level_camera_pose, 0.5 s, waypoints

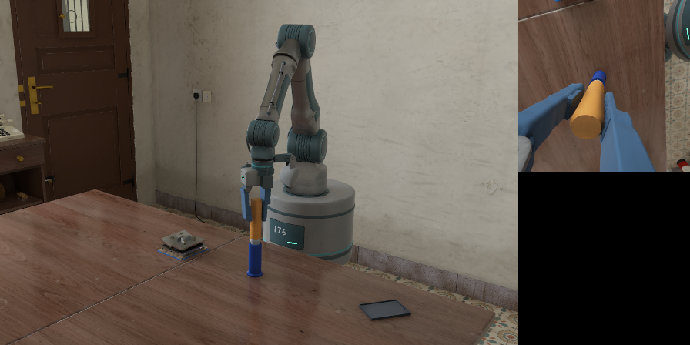R 15 562 1549, -1 100 0, 92 1 40, 32. Base. Camera 1505, 0 27 96, 100 -1 0
R504641637499600500592501540032 B500500500

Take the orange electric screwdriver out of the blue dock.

R504633637500600501592500540000
